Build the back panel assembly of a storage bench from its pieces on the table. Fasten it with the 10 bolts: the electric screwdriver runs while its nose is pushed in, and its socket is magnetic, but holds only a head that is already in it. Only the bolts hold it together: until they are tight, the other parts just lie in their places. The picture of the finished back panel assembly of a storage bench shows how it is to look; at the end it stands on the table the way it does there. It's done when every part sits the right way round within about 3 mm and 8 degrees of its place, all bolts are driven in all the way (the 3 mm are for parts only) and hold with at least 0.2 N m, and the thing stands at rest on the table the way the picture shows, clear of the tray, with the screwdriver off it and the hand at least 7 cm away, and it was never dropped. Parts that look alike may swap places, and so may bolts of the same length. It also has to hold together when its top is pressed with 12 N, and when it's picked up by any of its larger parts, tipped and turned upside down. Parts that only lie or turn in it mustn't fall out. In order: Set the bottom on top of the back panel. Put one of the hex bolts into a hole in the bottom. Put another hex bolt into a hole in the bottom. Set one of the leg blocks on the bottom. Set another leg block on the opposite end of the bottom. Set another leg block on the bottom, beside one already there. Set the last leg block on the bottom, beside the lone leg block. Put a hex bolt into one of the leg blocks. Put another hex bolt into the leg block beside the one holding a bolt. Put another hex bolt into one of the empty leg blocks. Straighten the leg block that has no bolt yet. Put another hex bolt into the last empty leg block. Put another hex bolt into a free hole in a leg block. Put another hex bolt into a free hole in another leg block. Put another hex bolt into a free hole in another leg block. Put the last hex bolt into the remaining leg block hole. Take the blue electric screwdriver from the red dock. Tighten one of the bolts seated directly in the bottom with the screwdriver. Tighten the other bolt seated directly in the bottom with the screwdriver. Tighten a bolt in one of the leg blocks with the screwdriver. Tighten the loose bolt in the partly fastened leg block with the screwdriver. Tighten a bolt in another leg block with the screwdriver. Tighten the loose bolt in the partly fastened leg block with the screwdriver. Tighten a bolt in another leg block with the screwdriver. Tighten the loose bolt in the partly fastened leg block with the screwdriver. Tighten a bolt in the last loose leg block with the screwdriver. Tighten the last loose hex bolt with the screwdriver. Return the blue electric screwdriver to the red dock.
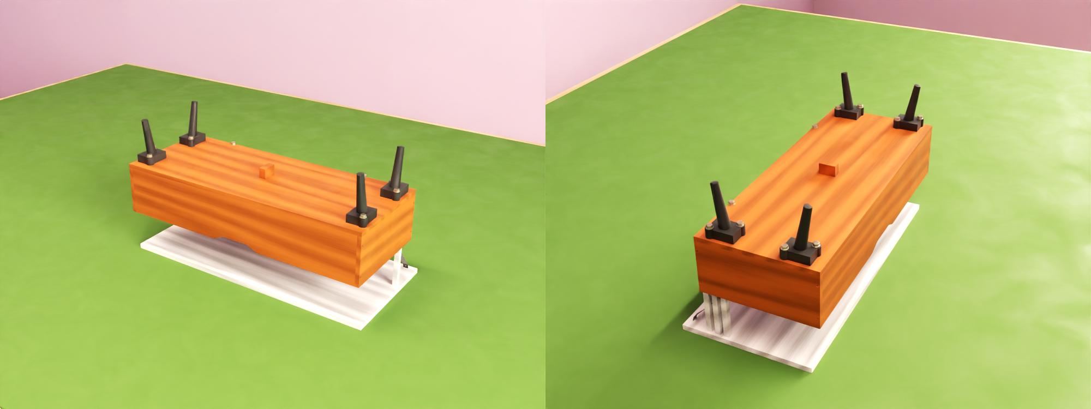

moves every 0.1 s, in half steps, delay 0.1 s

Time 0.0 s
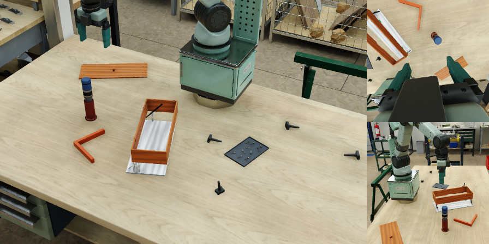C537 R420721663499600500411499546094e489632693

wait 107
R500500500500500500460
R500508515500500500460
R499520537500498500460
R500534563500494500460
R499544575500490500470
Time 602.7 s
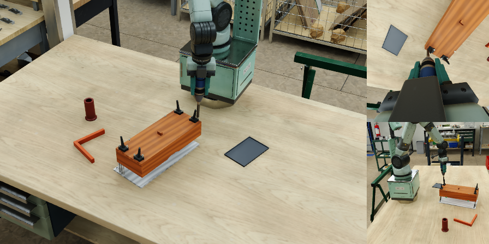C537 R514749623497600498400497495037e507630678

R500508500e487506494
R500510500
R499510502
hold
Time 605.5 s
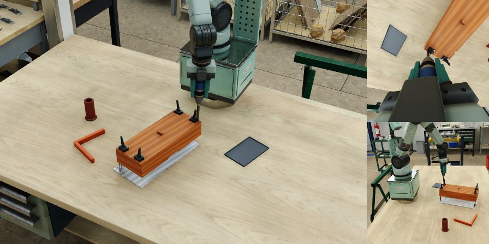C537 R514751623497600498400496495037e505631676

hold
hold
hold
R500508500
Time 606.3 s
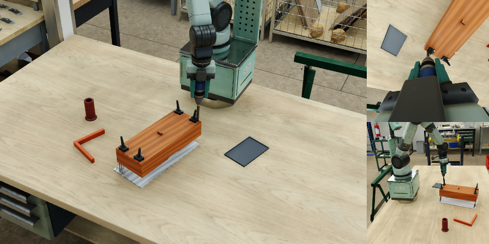C537 R514751623497600498400497495037e505631676

hold
hold
hold
hold
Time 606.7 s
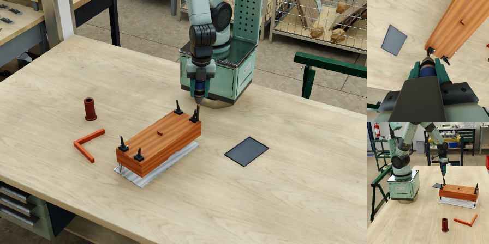C537 R514751623497600498400497495037e505631677

hold
hold
R502504501
hold
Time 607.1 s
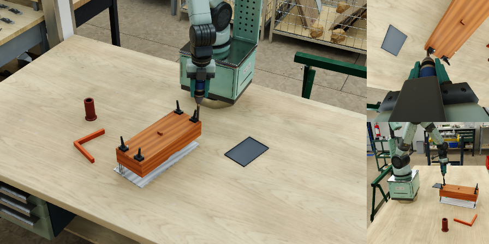C537 R514751623497600498400497495037e505631677

hold
hold
R502504501
hold
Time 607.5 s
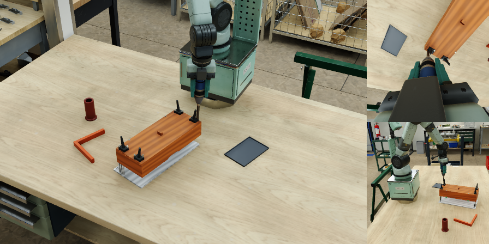C537 R514751623496600498400496495037e505631677

R502506501
hold
hold
R502506501
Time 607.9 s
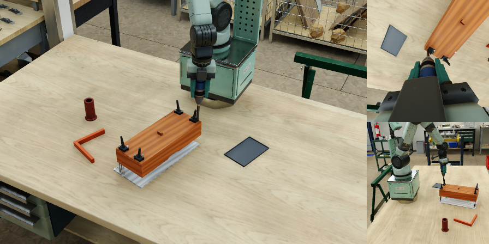C537 R514751623496600498400496495037e505631676

hold
R500506500
hold
hold
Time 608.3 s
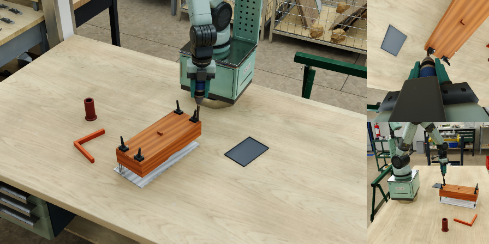C537 R514751623496600498400496495037e505631676

hold
R502506501
hold
hold
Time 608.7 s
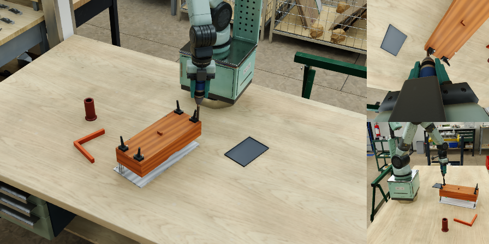C537 R514751623497600498400496495037e505631676

R502506501
hold
hold
hold
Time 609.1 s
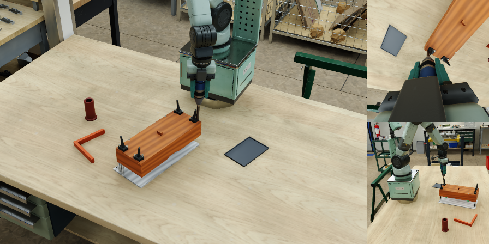C537 R514752623496600498400496495037e505631676

hold
R500508500
hold
hold
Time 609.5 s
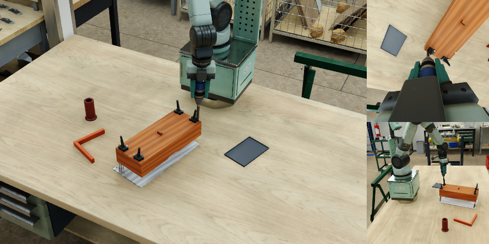C537 R514752623496600498400496495037e505631676

hold
R501508502
hold
hold
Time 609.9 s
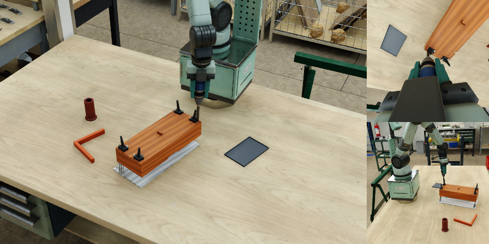C537 R514752623497600498400497495037e505631676

hold
hold
hold
hold
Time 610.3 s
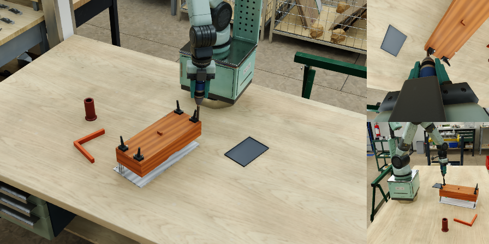C537 R514752623497600498400496495037e505631676

hold
hold
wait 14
R502504499502500501500
R505500497503500505500
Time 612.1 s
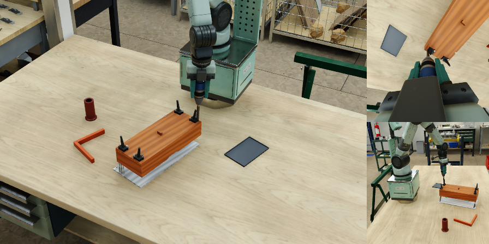C537 R514752623496600498400496495037e505631676

R510498495503500511500
R517500493506500516500
R522504490510500524500
R528506490512500529500
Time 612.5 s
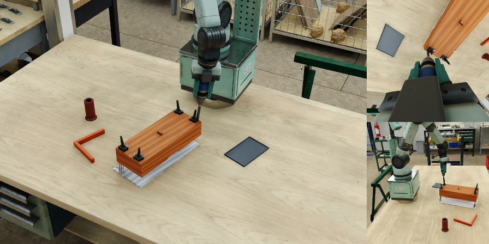C537 R517751622486599502401486495037e509631673

R531508488512500531500
R530510490512500531500
R528510490512500529500
R526510489512500524500
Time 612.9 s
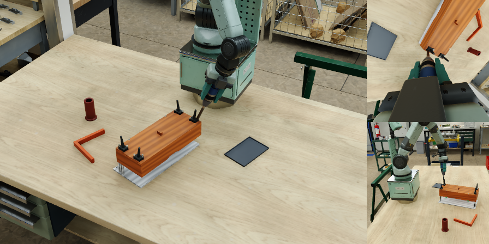C537 R523752619463592511407463493037e517636661

R519502491506500514500
R514494496504500507500
R511482499
R515478500
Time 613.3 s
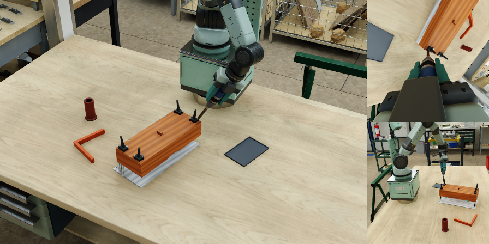C537 R527753618454587516411455491037e523641654

R510484501
R504492501
hold
hold
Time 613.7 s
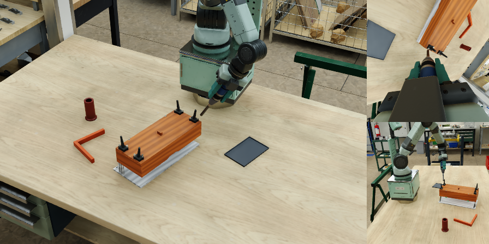C537 R528750618454587516411455491037e524640655

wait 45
R500492500
R500470500
R498444499
R496424493
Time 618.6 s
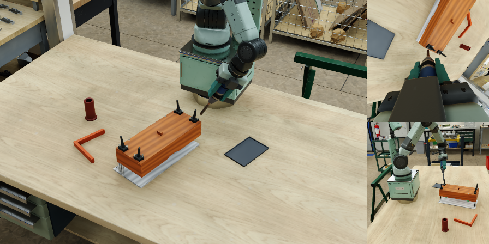C537 R528747618454587516411455491037e524638657

R486424477499500498500
R462454451497500491500
R441484430494502486500
R433500424494502486500e452520477
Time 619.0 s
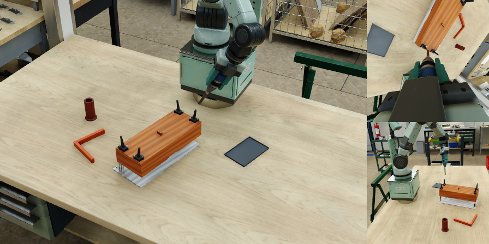C537 R524734613457589515410458491037e521634664

R431504423492500485500
R430506427493500483500
R426508432491500483500
R423508435491500483500
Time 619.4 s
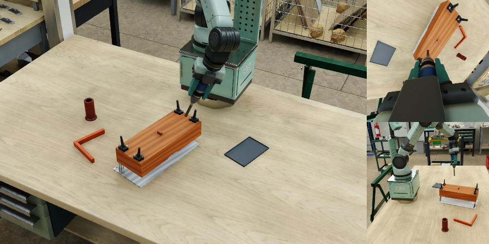C537 R509734597468594511405468494037e511639659

R424508440493500483500
R418510440493500483500
R419510442493500483500
R416510446493500483500
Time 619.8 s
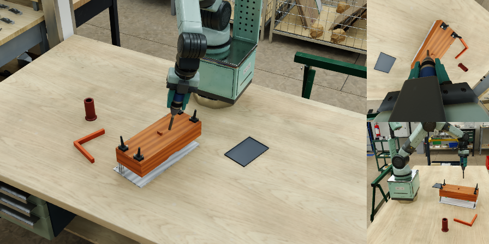C537 R492737584480598505402481496037e500645655

R424508452493498483500e440548484
R430508460494498486500
R444508471495500490500
R458506479496500493500
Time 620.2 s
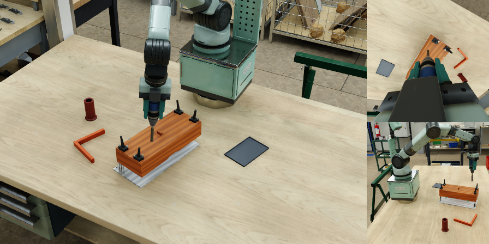C537 R475739574493600501400493496037e487656651

R471502485497500495500
R488500492499500498500
hold
R500498500
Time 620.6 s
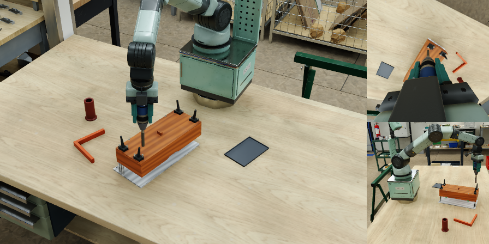C537 R469740570497600499400497496037e483661649

hold
hold
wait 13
R500502500
R498506499
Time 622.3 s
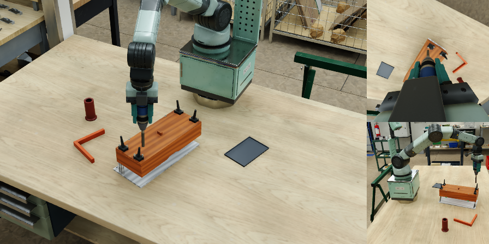C537 R469740570497600498400497496037e483661649

R498510499
R499510498
R499510498
R498508499
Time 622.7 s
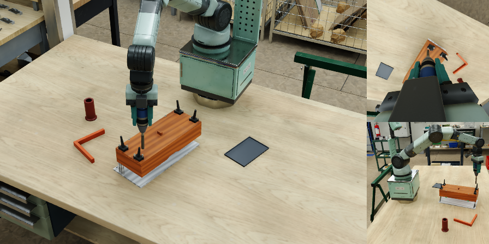C537 R469742570497600498400497496037e483662648

R498510501
R498510499
R498510499
R498510499
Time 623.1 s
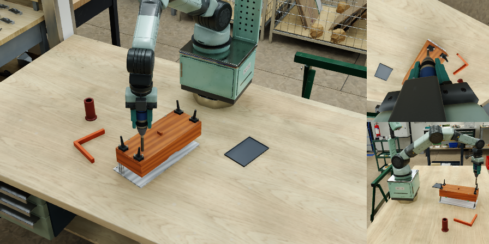C537 R468745570497600498400497496037e483663648

R498510499
R500510500
R500508500
R502508501
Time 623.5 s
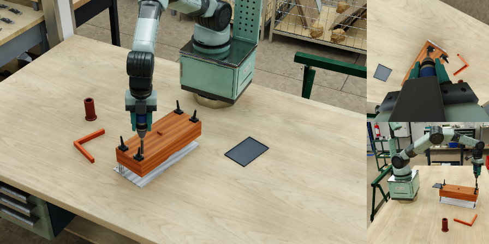C537 R468747570497600498400497496037e482664647

R502506499
R501506498
R500504500
hold
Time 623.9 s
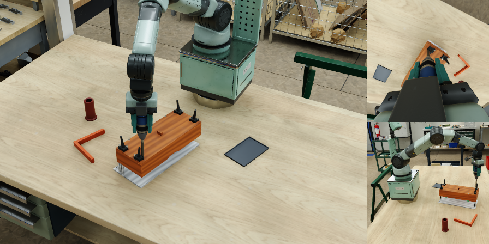C537 R468749570497600498400497496037e482664647

R500504500
R500506500
R500508500
R500508500
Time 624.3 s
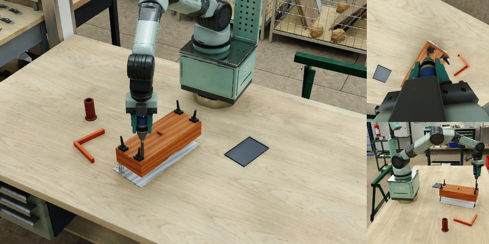C537 R468749570497600498400496496037e482665647

R500508500
hold
hold
R500508500
